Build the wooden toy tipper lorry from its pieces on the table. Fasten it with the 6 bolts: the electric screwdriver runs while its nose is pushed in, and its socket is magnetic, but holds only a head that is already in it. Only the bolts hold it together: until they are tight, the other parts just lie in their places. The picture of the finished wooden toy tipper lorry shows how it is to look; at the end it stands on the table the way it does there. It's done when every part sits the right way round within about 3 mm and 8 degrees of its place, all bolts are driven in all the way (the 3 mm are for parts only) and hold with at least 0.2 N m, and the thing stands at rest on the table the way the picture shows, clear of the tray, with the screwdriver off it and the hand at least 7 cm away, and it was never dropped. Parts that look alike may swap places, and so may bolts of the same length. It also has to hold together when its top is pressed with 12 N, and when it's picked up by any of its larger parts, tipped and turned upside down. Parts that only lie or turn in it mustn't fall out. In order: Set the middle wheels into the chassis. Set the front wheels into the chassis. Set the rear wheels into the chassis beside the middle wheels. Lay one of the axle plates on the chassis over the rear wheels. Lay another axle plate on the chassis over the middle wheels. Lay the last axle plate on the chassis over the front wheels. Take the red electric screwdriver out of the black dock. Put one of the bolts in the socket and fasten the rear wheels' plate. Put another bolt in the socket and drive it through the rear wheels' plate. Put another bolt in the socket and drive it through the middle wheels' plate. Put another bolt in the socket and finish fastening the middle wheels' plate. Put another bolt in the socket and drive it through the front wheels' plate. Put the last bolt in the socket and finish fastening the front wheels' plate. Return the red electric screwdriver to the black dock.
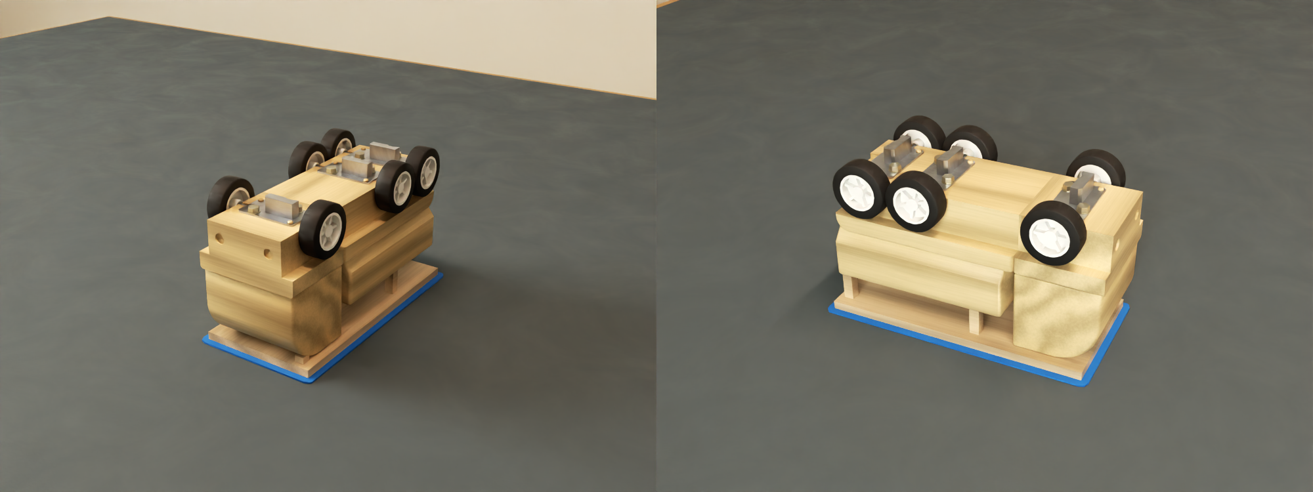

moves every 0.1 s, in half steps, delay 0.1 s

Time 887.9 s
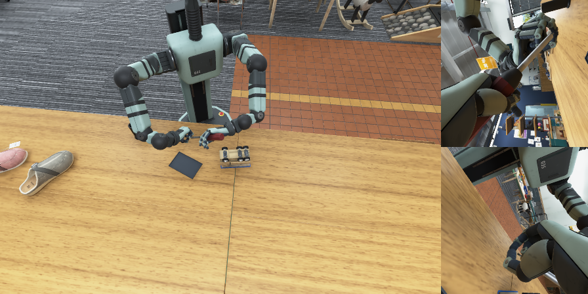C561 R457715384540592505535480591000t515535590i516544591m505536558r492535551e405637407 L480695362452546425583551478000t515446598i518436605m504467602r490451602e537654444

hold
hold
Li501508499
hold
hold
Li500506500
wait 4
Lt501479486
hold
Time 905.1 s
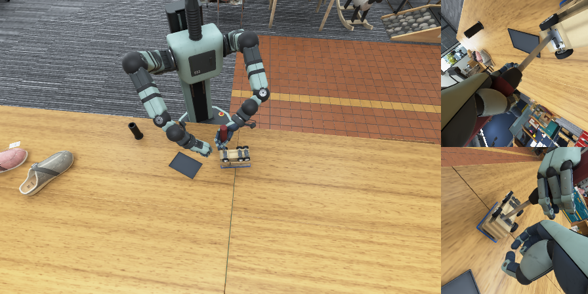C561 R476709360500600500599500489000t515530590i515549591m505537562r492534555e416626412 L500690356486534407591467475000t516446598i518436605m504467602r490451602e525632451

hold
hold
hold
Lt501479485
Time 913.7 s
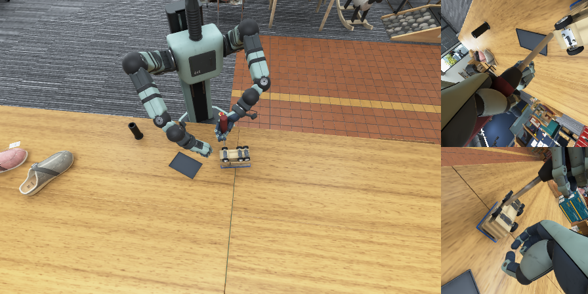C561 R477709360500600500599500489000t515530590i515549591m505537562r492534555e416626412 L500679364487534407591467475000t515448599i518436605m504467602r490451602e524621459

L493470568
L495476553t502477484i499507500
L496480542
L497486528
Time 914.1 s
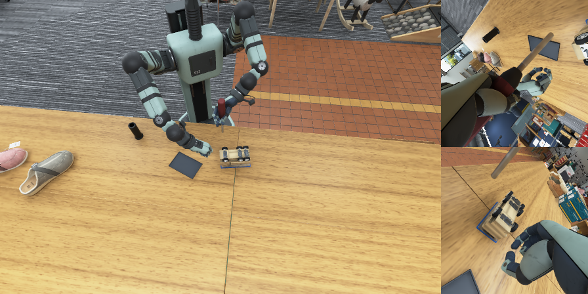C561 R476709360500600500599500489000t515530590i515549591m505537562r492534555e416626412 L498673378487532406591467476000t515447599i518436605m504467602r490451602e520612470

hold
hold
hold
hold
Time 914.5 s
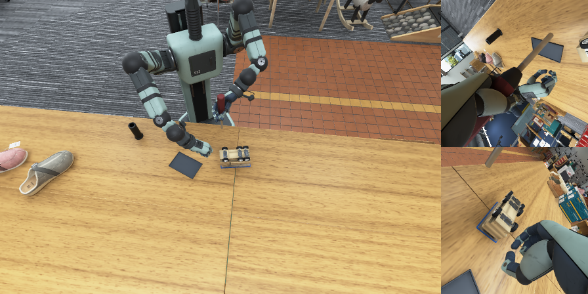C561 R476709360500600500599500489000t515530590i515549591m505537562r492534555e416626412 L497671381487533406591467475000t515447599i517435605m504467602r490451602e519610472

hold
Lt502477483
B499498500
Lm501507497 B496493500
Lt502479485i500508499 B491485500
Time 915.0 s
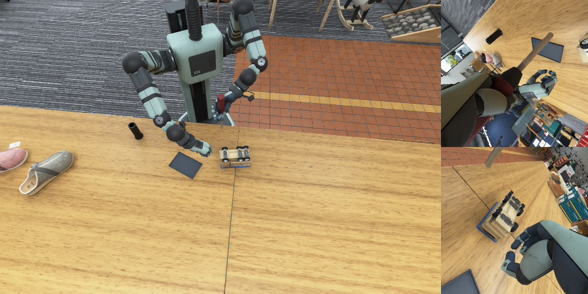C561 R476709360500600500599500489000t515530590i515549591m505537562r492534555e416626412 L497672381487533406591467475000t515445598i517435605m504467602r490451602e518610472

Lm501507496 B487477500
Lt501480486m501509494 B482470500
B478463500
Lt501479485m501508495 B475457500
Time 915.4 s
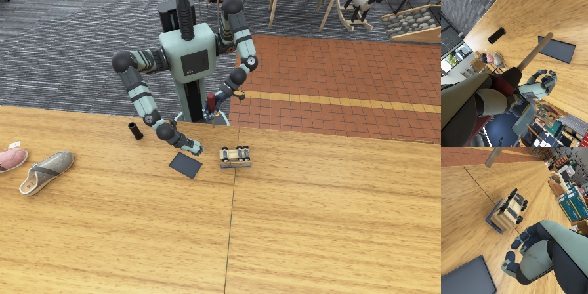C561 R464709362500600500599500489000t515530590i515549591m505537562r492534555e406626414 L485671382486533406591467475000t515446598i517437605m504467602r490451602e508610474

Li501506500 B472452500
B470448500
B467443500
Lm501507496 B466441500
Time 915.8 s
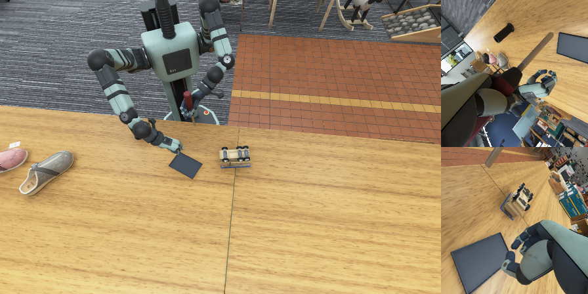C561 R439709365500600500599500489000t515530590i515549591m505537562r492534555e382626416 L460671385487533406591467475000t515446598i518436605m504467602r490451602e485610476

B465440500
B464439500
B465440500
B466441500
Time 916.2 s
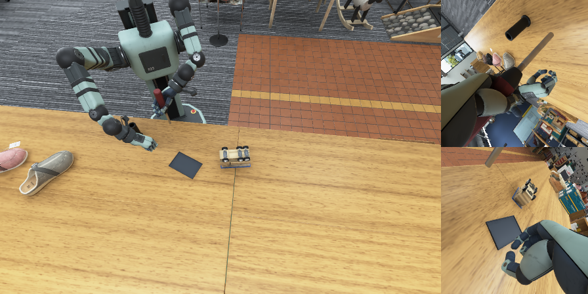C561 R409709368500600500599500489000t515530590i515549591m505537562r492534555e353626420 L430671389487533406591467475000t515446598i518436605m504467602r490451602e455610480

B467443500
B470448500
B473453500
B475458501
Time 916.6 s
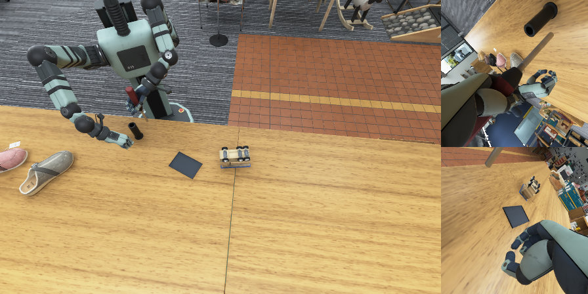C561 R381709371500600500599500489000t515530590i515549591m505537562r492534555e325626423 L402671392487533406591467475000t515446598i518436605m504467602r490451602e427610483

B479464501
B483470500
B487477499
B491486500
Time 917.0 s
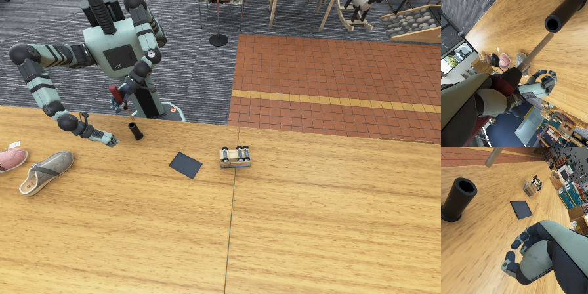C561 R365709374500600500599500489000t515530590i515549591m505537562r492534555e306626425 L386671394487533406591467476000t515446598i518436605m504467602r490451602e409610485

B496494500
hold
hold
hold
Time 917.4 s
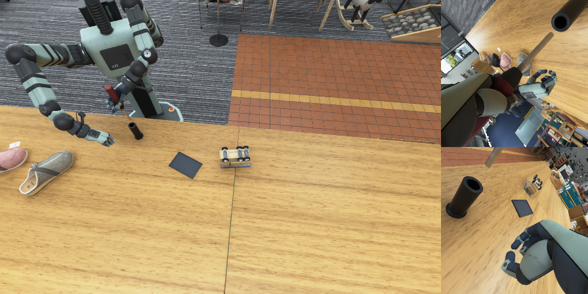C561 R362709374500600500599500489000t515530590i515549591m505537562r492534555e302626426 L383671394487533406591467476000t515446598i518436605m504467602r490451602e404610486

hold
hold
hold
hold
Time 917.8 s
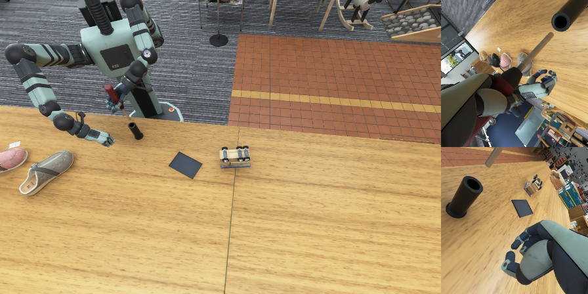C561 R362709374500600500599500489000t515530590i515549591m505537562r492534555e302626426 L383671394487533406591467475000t515446598i518436605m504467602r490451602e404610486

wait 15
Li499507500
hold
hold
Li500508499
hold
hold
hold
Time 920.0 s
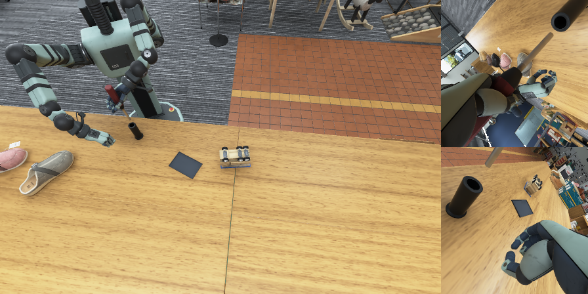C561 R362709374500600500599500489000t515530590i515549591m505537562r492534555e302626426 L383671394487533406591467475000t515447599i517436605m504467602r490451602e404610486

Li500506500m501508496
hold
Lm501508495
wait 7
Lm501507496
hold
Lt501479486
hold
Lt501478485
Lt502476483
Li501507500
hold
hold
Lt501478484
Li500508499
hold
L498506504t502479485
L495524504e517508489
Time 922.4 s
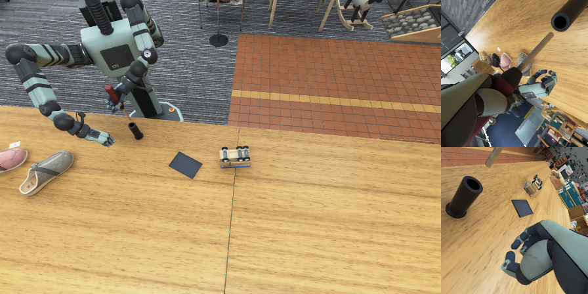C561 R362709374500600500599500489000t515530590i515549591m505537562r492534555e302626426 L383671394487533406591467475000t515446598i518437605m504467602r490451602e404610486

L493540503i500506500
L493550503500500503500t501479486
L493554503
L495556504t501478485
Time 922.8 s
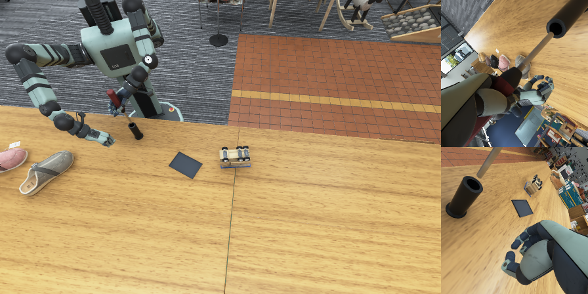C561 R362709374500600500599500489000t515530590i515549591m505537562r492534555e302626426 L381679394486532406591467475000t515446599i518436605m504467602r490451602e406612483

L501554504t502476483
L501556504m501506497
L499554506
L499550506m501507496
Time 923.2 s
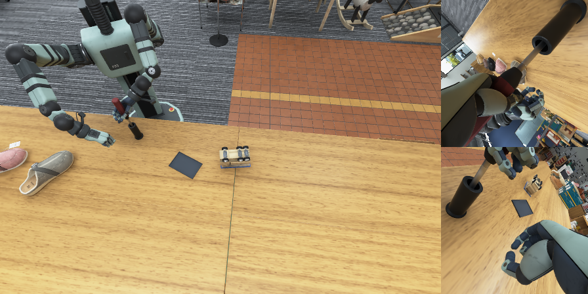C561 R362709374500600500599500489000t515530590i515549591m505537562r492534555e302626426 L381692394486532406591468475000t515447599i518436605m504467602r490451602e407618476

L501544504
L501536502t502478484
L500526503
L501510504
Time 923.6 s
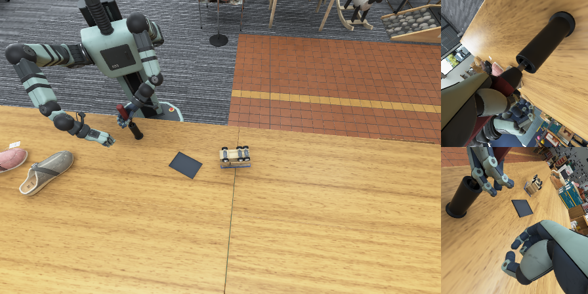C561 R362709374500600500599500489000t515530590i515549591m505537562r492534555e302626426 L381702394486532406591468475000t515446598i518436605m504467602r490451602e409624471

L501500504t501479485
hold
hold
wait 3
Lm501508495
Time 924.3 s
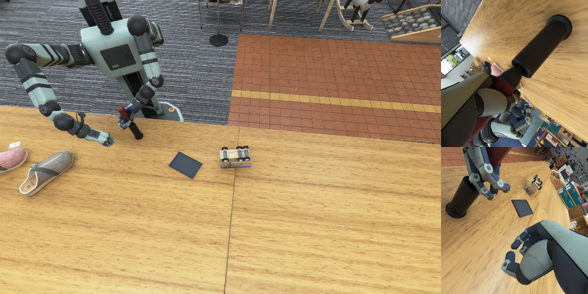C561 R362709374500600500599500489000t515530590i515549591m505537562r492534555e302626426 L381704394486532406591468475000t515447599i518436605m504467602r490451602e409625470

hold
hold
Lm501507496
hold
hold
hold
Lt501479486
hold
Lt502478485
Lt502476483
hold
hold
hold
Lt502478484
hold
hold
Lt501479485
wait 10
Lt502479486
hold
Lt502478485
Lt502476483
hold
hold
hold
hold
hold
hold
hold
L501498502
L503500500
L503504500
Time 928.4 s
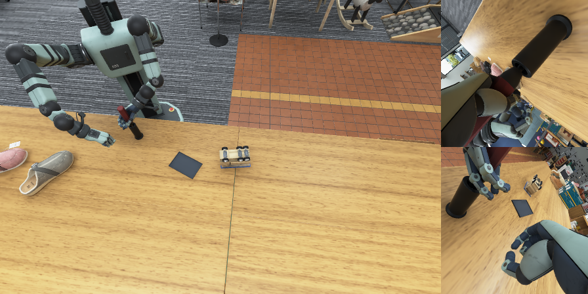C561 R362709374500600500599500489000t515530590i515549591m505537562r492534555e302626426 L381704394486532406591468475000t515447599i518436605m504467602r490451602e409625470

L501506502
L503506503
L501506504
L501504504
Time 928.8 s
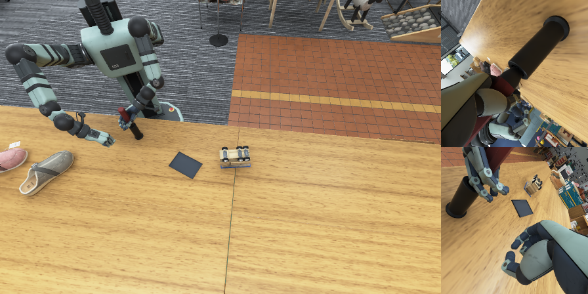C561 R362709374500600500599500489000t515530590i515549591m505537562r492534555e302626426 L381706394486532406591468475000t515447599i518436605m504467602r490451602e410626469

L500502503
hold
hold
hold
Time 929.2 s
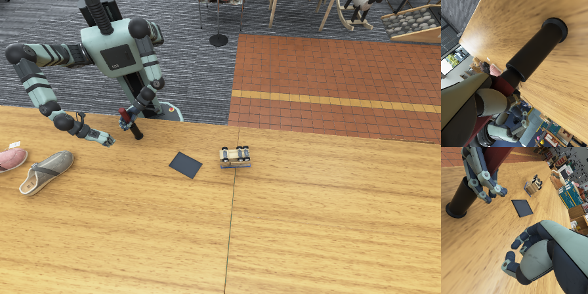C561 R362709374500600500599500489000t515530590i515549591m505537562r492534555e302626426 L381707394486532406591468475000t515447599i518436605m504467602r490451602e410627468

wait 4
L501502504m501507497
L501506504t501483490i500505500m501505498
L500504503500500500500t500495497i500501500m500502499
Lt500500499i500499500m500501499
Lm500501499r500499500
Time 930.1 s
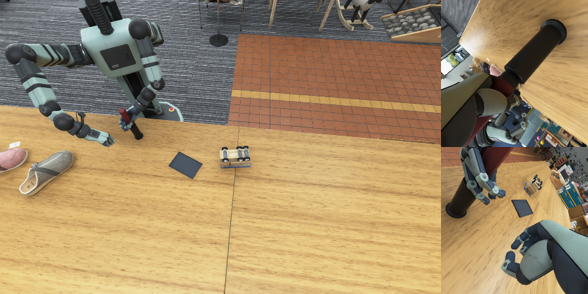C561 R362709374500600500599500489000t515530590i515549591m505537562r492534555e302626426 L381708394486532406591468475000t516449600i518435605m504465603r490451602e410627468

Lt499499499m500500499r500498500
Li500499500m500499499r500498500
Lt499502499i500497500m500497499r500496500
Lt498514502i500492500m499488501r500493500
